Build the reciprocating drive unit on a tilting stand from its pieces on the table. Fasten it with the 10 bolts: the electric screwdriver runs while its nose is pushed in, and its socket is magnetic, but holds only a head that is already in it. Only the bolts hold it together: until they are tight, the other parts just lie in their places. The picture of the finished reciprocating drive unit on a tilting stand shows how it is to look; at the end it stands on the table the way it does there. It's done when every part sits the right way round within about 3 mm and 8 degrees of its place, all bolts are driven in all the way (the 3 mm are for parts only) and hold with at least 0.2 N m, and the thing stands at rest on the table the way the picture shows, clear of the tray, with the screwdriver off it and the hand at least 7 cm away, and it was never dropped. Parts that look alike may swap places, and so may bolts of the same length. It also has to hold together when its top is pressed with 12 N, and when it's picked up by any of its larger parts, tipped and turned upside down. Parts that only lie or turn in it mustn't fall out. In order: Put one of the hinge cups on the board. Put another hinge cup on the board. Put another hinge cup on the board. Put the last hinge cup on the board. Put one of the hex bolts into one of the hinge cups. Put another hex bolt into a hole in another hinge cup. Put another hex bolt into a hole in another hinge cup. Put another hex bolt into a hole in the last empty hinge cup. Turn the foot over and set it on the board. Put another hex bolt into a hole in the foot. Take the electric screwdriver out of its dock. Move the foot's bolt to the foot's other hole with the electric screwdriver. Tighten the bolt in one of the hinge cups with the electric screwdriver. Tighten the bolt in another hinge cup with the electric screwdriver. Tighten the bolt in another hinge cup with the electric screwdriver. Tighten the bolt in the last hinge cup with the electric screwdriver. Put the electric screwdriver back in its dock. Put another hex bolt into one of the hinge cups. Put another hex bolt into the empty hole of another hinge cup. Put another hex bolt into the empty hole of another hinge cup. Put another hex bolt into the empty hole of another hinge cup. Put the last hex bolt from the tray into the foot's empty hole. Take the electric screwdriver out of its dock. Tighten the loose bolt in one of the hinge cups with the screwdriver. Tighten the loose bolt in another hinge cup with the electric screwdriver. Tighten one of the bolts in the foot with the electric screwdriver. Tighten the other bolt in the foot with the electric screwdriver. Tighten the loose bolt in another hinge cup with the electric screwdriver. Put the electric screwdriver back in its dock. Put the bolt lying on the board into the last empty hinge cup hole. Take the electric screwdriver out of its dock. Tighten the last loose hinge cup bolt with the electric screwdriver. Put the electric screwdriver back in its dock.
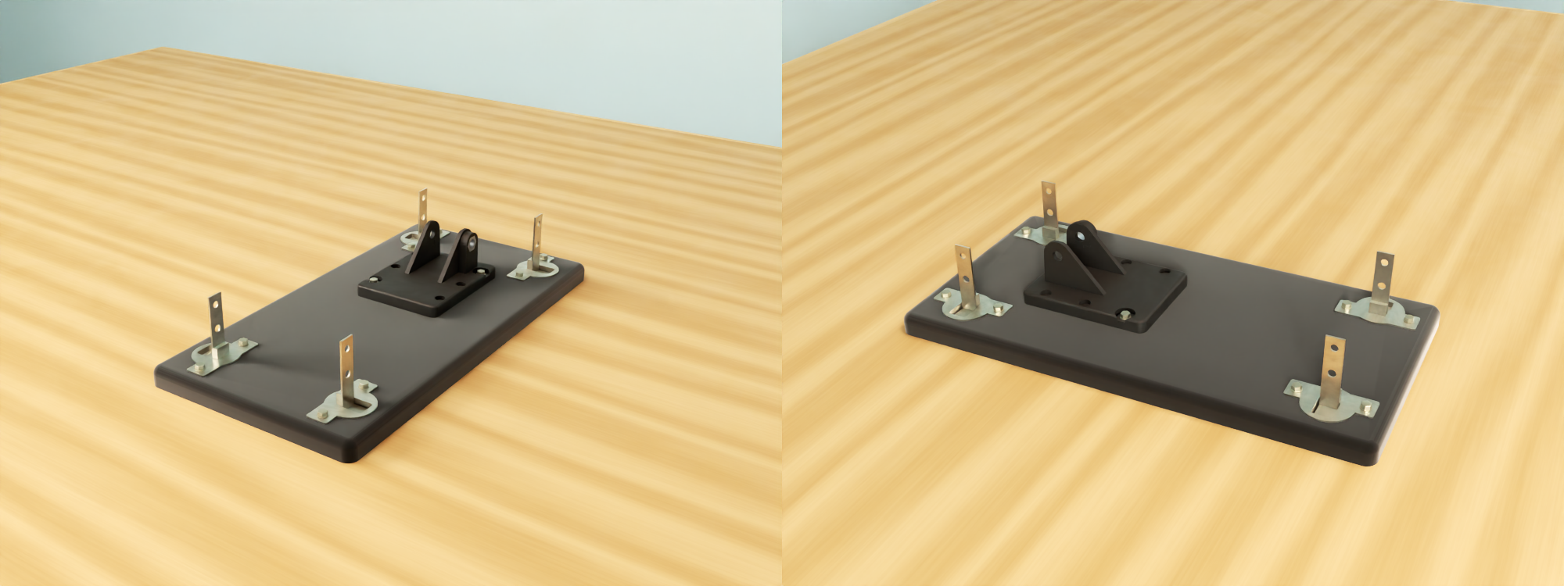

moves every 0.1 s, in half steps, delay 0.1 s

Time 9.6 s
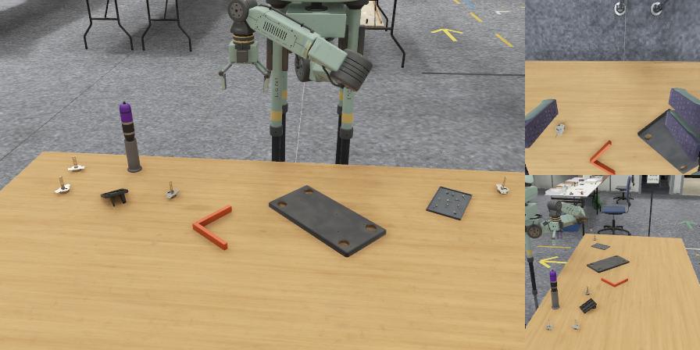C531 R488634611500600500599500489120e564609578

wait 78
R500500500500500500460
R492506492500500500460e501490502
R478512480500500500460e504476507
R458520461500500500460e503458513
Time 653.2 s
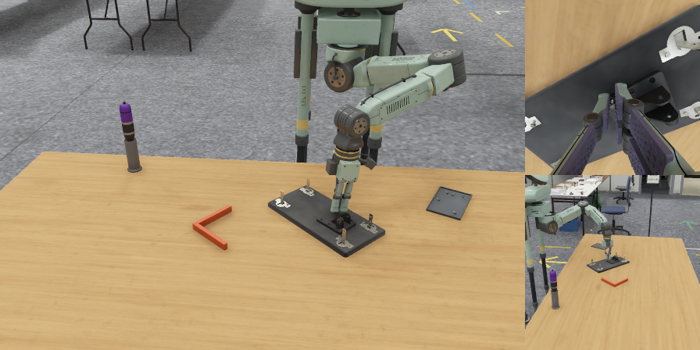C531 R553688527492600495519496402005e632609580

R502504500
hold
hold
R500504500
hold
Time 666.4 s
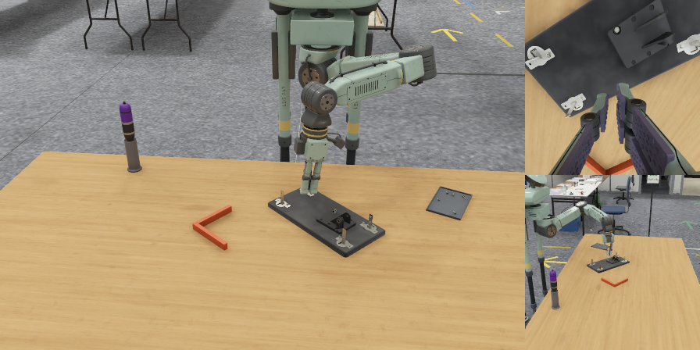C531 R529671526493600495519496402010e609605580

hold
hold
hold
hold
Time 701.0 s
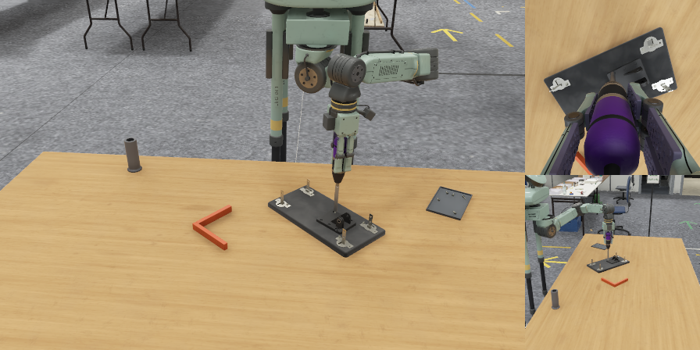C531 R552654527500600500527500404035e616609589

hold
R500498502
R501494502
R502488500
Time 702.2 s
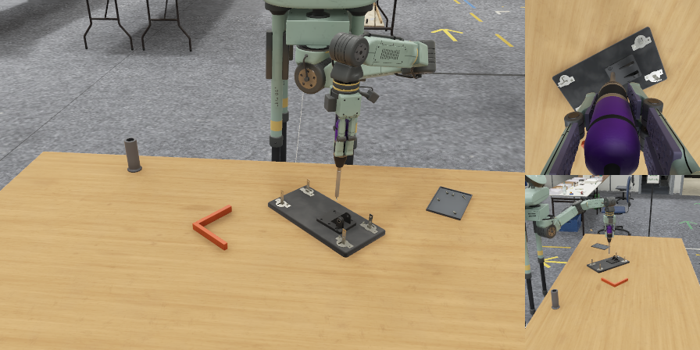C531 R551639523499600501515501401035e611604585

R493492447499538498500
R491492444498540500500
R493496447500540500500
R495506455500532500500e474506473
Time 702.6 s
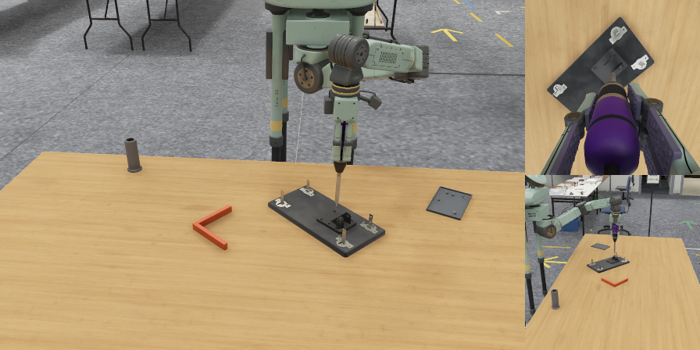C531 R549639510500600501485501401035e604605577

R495516464498524500500
R497528479498516500500
R498538493e506508501
R500538500e510496511
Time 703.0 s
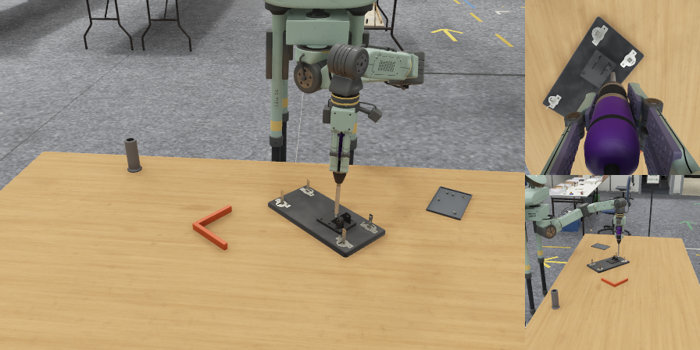C531 R548644507500600501475501403035e602607575

R502526500e508490510
R500512500
hold
hold
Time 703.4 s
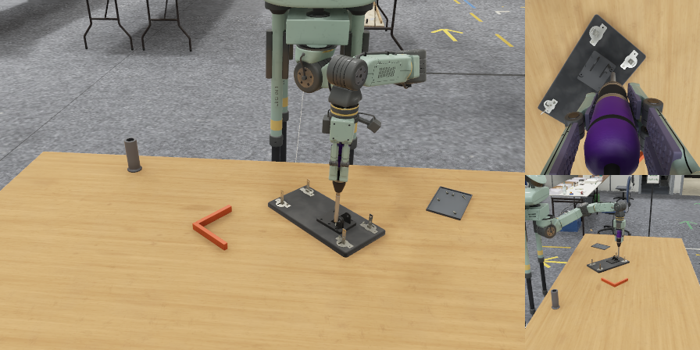C531 R549648507500600501476501403035e603606576

hold
hold
hold
hold
hold
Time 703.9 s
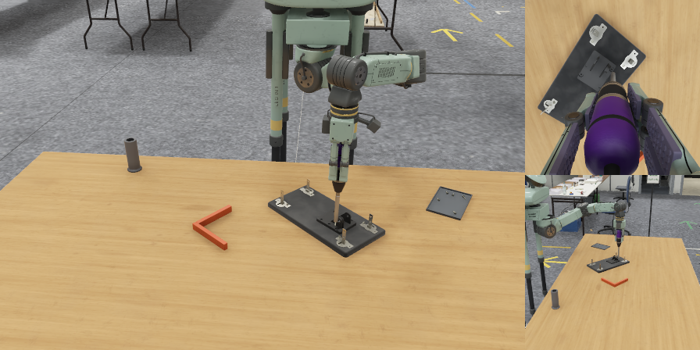C531 R549648507500600501476501403035e603606576

hold
hold
hold
hold
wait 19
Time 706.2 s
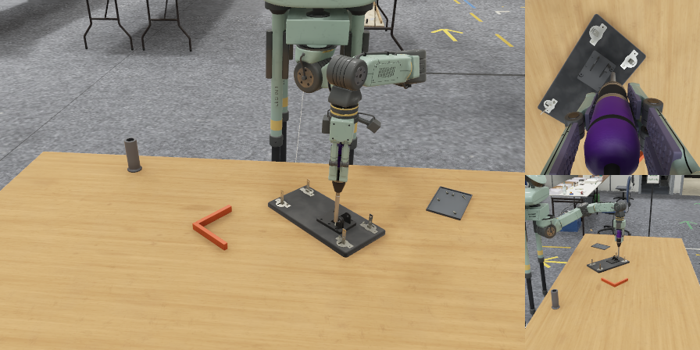C531 R549648507500600501476501403035e603606576

hold
hold
hold
hold
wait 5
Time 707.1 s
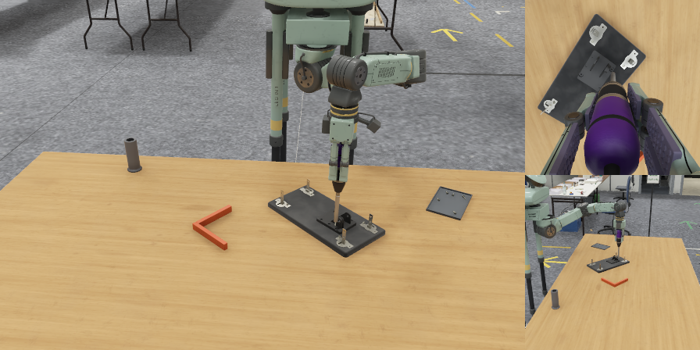C531 R549648507500600501476501403035e603606576

hold
R504500501
R508504502
R508508502
R508508502
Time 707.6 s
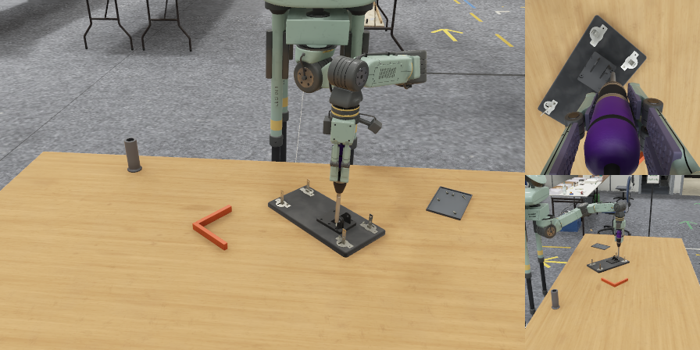C531 R550649507500600501476501403035e604607576

R506508501
R502506500
R500504500
R500502500
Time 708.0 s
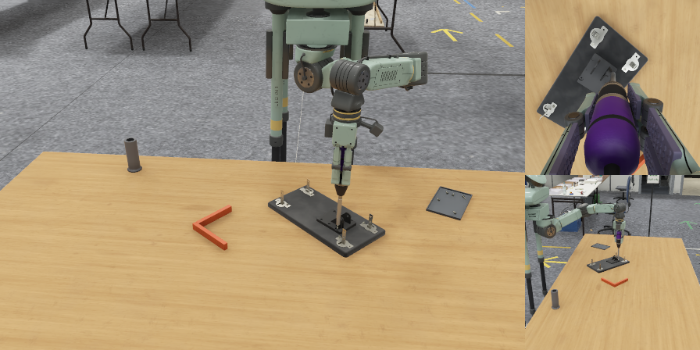C531 R550651507500600501476501403035e605608576

R500502500
hold
hold
hold
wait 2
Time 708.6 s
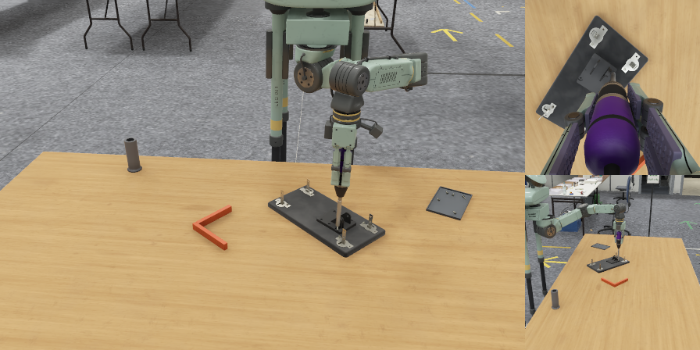C531 R550652507500600501476501403035e605608576

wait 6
R501498502
R500500502
hold
R500500500
R502500500
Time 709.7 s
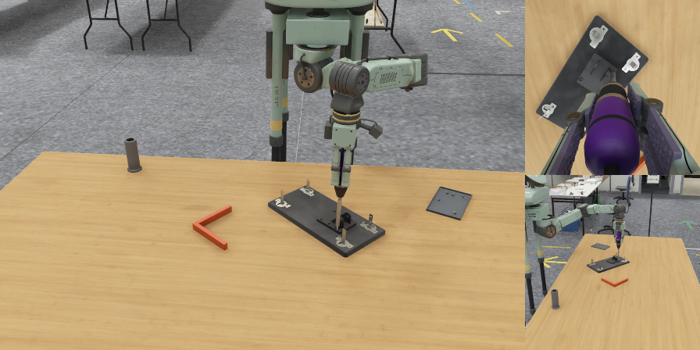C531 R550652507500600501476501403035e605608576

hold
hold
R498500500
hold
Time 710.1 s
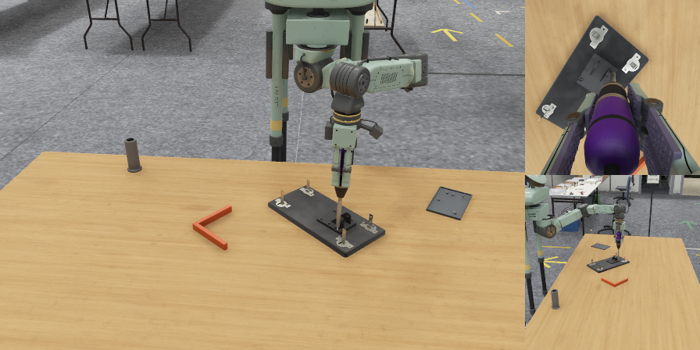C531 R550652507500600501476501403035e605609576

R498500501
R500500502
hold
hold
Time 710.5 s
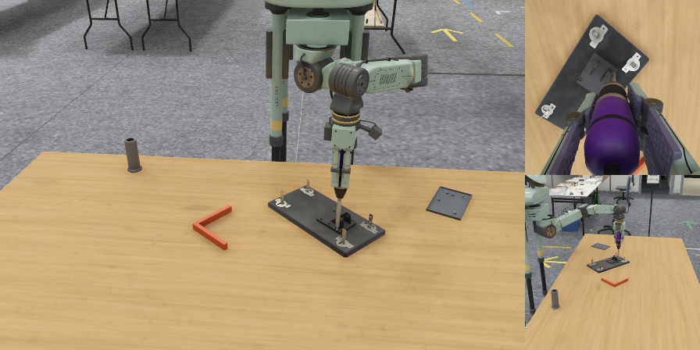C531 R550653507500600501476501403035e605609576

hold
hold
hold
hold
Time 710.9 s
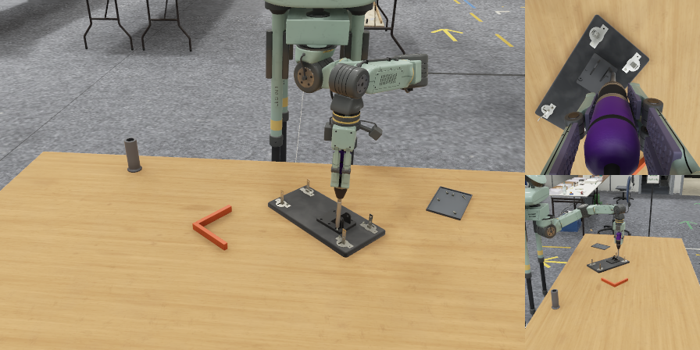C531 R550653507500600501476501403035e605609576

hold
hold
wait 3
R499498498
Re498494501
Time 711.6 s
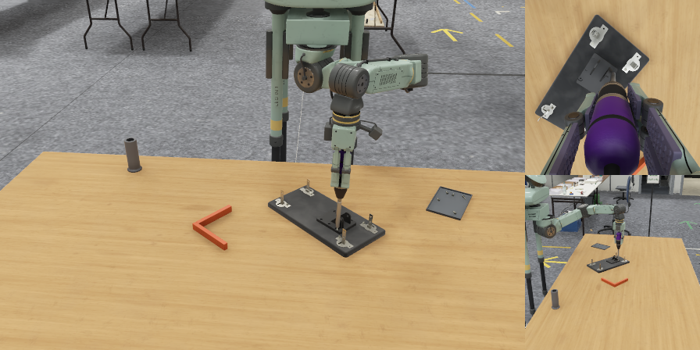C531 R550653507500600501476501403035e605609576

hold
R500498500
hold
R500500500
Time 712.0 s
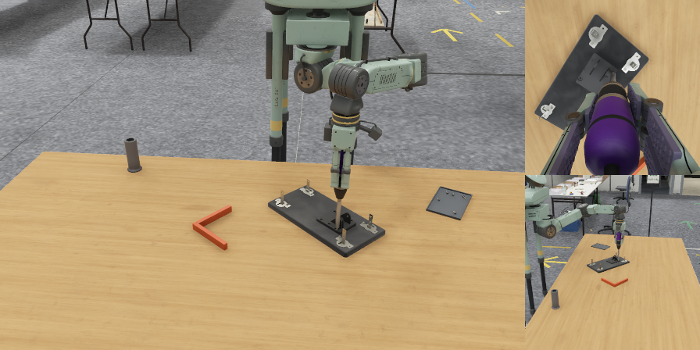C531 R550653507500600501476501403035e605608576

hold
R500500502
R500500500
hold
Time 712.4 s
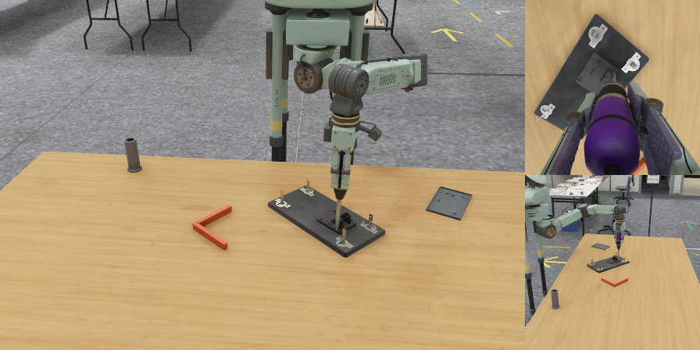C531 R550654507500600501476501403035e605609576

hold
R502500500
hold
R500498500
